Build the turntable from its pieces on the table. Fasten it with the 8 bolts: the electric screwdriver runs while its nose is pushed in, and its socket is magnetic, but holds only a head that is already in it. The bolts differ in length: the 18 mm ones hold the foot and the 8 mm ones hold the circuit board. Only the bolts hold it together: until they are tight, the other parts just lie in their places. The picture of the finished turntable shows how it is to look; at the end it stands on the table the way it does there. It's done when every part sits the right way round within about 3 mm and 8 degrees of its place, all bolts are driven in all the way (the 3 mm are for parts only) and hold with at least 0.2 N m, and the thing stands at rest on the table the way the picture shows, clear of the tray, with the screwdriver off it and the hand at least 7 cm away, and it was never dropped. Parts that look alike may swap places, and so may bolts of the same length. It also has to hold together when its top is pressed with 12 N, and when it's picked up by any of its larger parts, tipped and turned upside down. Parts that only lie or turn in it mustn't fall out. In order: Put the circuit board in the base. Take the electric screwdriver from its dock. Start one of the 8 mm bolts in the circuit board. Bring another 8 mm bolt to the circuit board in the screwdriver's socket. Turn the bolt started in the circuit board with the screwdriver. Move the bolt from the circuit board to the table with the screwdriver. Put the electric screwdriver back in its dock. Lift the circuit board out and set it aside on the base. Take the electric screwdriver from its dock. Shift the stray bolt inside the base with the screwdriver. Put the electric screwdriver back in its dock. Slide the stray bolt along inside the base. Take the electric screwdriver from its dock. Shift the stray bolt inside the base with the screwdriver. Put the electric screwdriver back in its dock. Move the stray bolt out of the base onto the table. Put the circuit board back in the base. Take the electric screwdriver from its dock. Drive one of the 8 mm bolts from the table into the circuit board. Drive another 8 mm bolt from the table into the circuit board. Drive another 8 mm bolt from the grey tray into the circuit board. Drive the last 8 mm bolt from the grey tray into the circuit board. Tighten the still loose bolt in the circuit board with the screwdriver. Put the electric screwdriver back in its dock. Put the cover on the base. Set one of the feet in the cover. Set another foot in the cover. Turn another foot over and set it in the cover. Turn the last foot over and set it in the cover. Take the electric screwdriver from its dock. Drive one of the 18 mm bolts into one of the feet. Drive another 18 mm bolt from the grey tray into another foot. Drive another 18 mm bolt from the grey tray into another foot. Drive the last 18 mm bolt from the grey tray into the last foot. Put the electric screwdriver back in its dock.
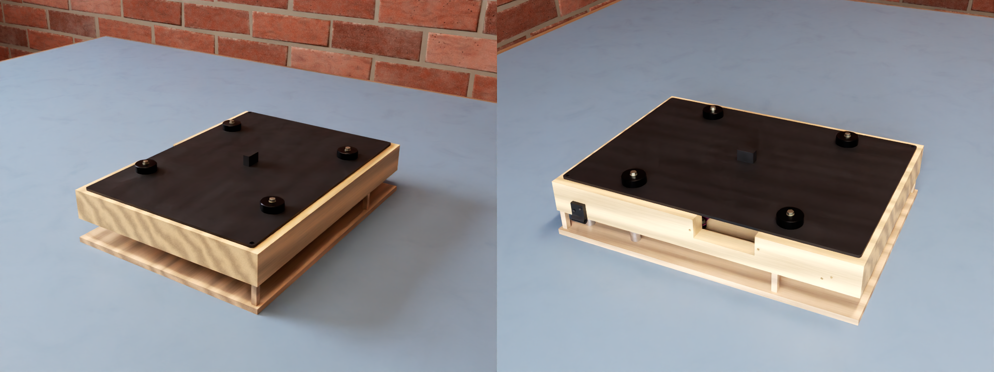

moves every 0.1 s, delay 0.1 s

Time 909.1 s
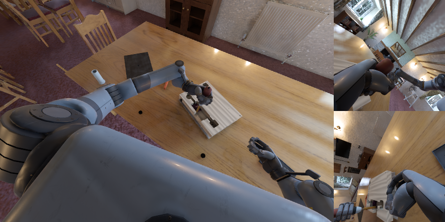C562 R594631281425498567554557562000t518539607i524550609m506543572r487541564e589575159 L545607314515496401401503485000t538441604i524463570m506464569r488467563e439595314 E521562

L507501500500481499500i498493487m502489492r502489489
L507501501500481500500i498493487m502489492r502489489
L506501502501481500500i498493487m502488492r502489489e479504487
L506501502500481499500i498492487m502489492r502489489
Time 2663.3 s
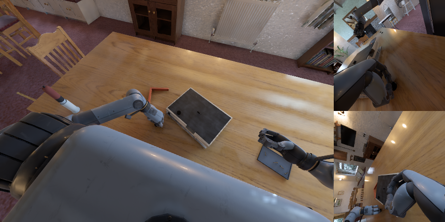C562 R595613281404494528520559579000t517539608i524550609m506544572r487541564e585595172 L485657311504600499408504538000t517463608i524447609m506456571r487459563e394592272 E521562

L500489499t500513500i501484500m500500504r500500503
L501488498t500509500
L500491499m500500501
L500495500
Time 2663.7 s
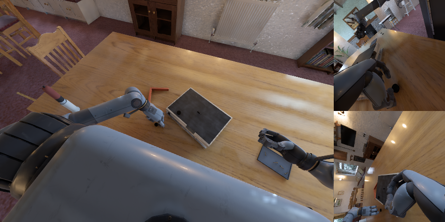C562 R595613281404494528520559579000t517539608i524550609m506544572r487541564e585595172 L485652311504600499408504538015t517476608i526432609m506456575r487459566e392590272 E521562

L500498500
hold
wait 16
L500502500
L499505501
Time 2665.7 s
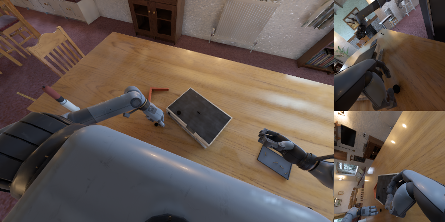C562 R595613281404494528520559579000t517539608i524550609m506544572r487541564e585595172 L485652311504600499408504538016t517476608i526431609m506456575r487459566e392590272 E521562

L499510502
L500514502
L500515502
L499513501
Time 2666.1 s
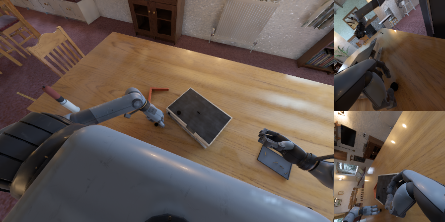C562 R595613281404494528520559579000t517539608i524550609m506544572r487541564e585595172 L485657311504600499408504538016t517476608i526431609m506456575r487459566e394592272 E521562

L499511501
L500508500
L501505500
hold
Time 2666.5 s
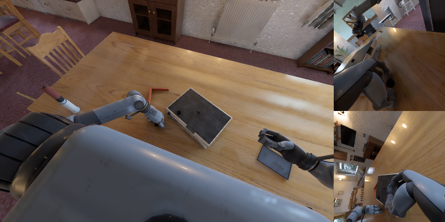C562 R595613281404494528520559579000t517539608i524550609m506544572r487541564e585595172 L484661312504600499408504538016t517476608i526431609m506456575r487459566e395593272 E521562

L501503500
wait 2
L501502499
hold
Lt499500501
L501501499
L500499499t498500501
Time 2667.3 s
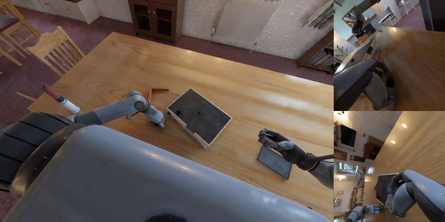C562 R595613281404494528520558579000t517539608i524550609m506544572r487541564e585595172 L485661312504600499408504538016t518476607i526431609m506456575r487459566e395593273 E521562

L500498500
Lt499500500
Lt501500500
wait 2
Lt500500499
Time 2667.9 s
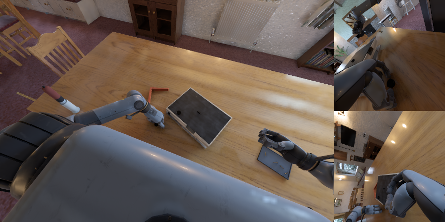C562 R595613281404494528520559579000t517539608i524550609m506544572r487541564e585595172 L485661312504600499408504538016t517476607i526431609m506456575r487459566e395593272 E521562

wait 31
L500500499
L500500498
L501500497t500495500i499505500
hold
L500500500i499505500
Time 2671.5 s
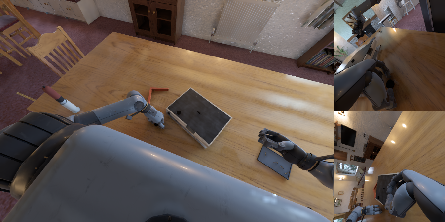C562 R595613281404494528520559579000t517539608i524550609m506544572r487541564e585595172 L485661311504600499408504538013t517474607i526434609m506456575r487459566e394593272 E521562

Li500503500
Lt500503500i500501500
Lt500502500i500501499m500500498r500500499
Lt501500500i500502499m500500497r500500498
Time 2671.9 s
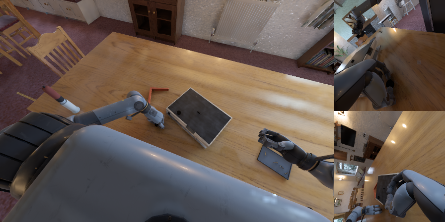C562 R595613281404494528520559579000t517539608i524550609m506544572r487541564e585595172 L485660311504600499408504538010t517472607i525436609m506456575r487459566e394593272 E521562

hold
Lt500499500m500500498r500500498
Li500502500
hold
hold
Lt500499499
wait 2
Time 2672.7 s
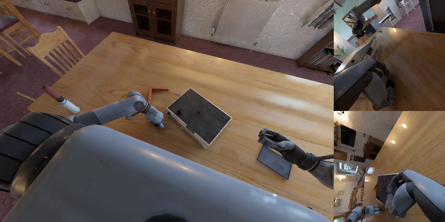C562 R595613281404494528520559579000t517539608i524550609m506544572r487541564e585595172 L485660311504600499408504538009t517472607i525438609m506456571r487459563e394593272 E521562

Lt500499500
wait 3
L500500500
L500499500
L500497500
L500495500i500502499
L500495500i500503499
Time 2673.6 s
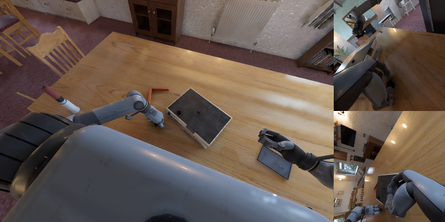C562 R595613281404494528520559579000t517539608i524550609m506544572r487541564e585595172 L485659311504600499408504538009t517472608i525438609m506456571r487459563e394593272 E521562

L500496500
hold
hold
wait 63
L500498500
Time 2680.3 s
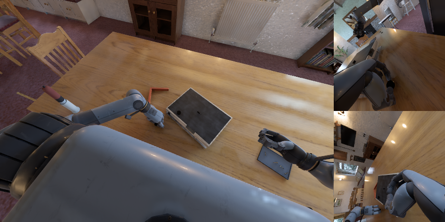C562 R595613281404494528520559579000t517539608i524550609m506544572r487541564e585595172 L485658311504600499408504538009t517472608i525438609m506456571r487459563e394592272 E521562

L500495500
L500488500
L500478500
L500469500e495492501
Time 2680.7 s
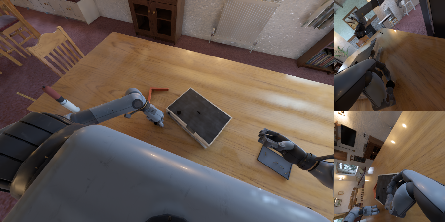C562 R595613281404494528520559579000t517539608i524550609m506544572r487541564e585595172 L485654311504600499408504538009t517472608i525438609m506456571r487459563e393591272 E521562

L500465500
L502465500
L506467503500498500500
L511473507500496500500
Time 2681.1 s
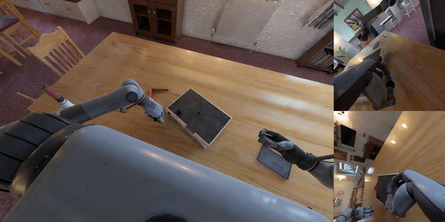C562 R595613281404494528520559579000t517539608i524550609m506544572r487541564e585595172 L486637312504600499407504537009t517472608i525438609m506456571r487459563e390587275 E521562

L520483514499493500500
L528492520499490500500
L533497524500487500500
L537500525501485500500
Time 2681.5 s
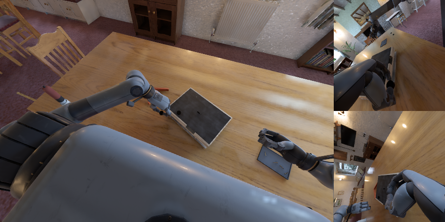C562 R595613281404494528520559579000t517539608i524550609m506544572r487541564e585595172 L497633319504600499403504523009t517472608i525438609m506456571r487459563e398592283 E521562

L539503525501485500500
L539504525500485499500e534522516
L538505525500485499500
L538505525501485499500
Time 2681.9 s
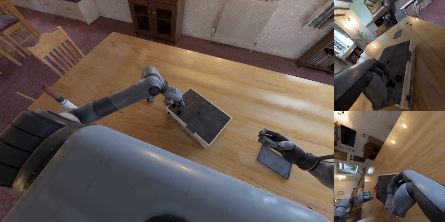C562 R595613281404494528520559579000t517539608i524550609m506544572r487541564e585595172 L514634331504600499400504501009t517472608i525439609m506456571r487459563e412601291 E521562

L539504526501485499500
L539503526501485500500
L539502525501485500500
L538502524501485499500
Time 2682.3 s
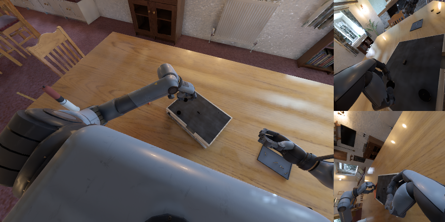C562 R595613281404495528520559579000t517539608i524550609m506544572r487541564e585595172 L532635342504600500403504478009t517472608i525439609m506456571r487459563e429605298 E521562

L535502523501486499500
L531502520501488500500
L522502514501492500500
L512502508501495500500
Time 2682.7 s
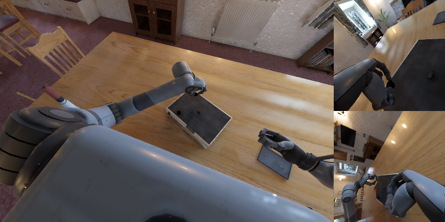C562 R595613281404494528520559579000t517539608i524550609m506544572r487541564e585595172 L545636351503600501408504461009t517472608i525439609m506456571r487459563e443606302 E521562

L505501504
hold
L499500500501500499500
hold
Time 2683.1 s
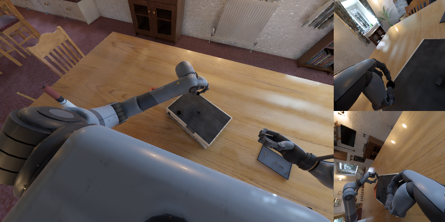C562 R595613281404494528520559579000t517539608i524550609m506544572r487541564e585595172 L547636352504600502409505459009t517472608i525439609m506456571r487459563e445606302 E521562

hold
hold
hold
hold
L500500500
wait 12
L500502500i500502499
L500506501
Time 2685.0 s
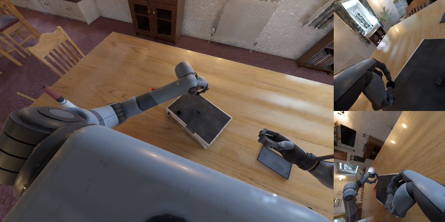C562 R595613281404494528520559579000t517539608i524550609m506544572r487541564e585595172 L547636352504600502409505459009t517472608i525439609m506456571r487459563e445606301 E521562

L500510501
L500514501i500501499
L500514500m500500501r500500501
L499512500
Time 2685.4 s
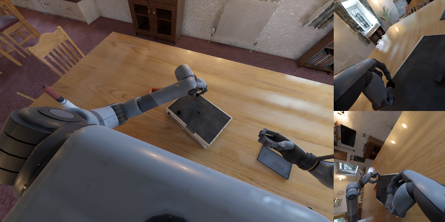C562 R595613281404494528520559579000t517539608i524550609m506544572r487541564e585595172 L547642353504600502409505459009t517472608i525438609m506456572r487459564e445607300 E521562

L500507500
L501504500
hold
Li500501500
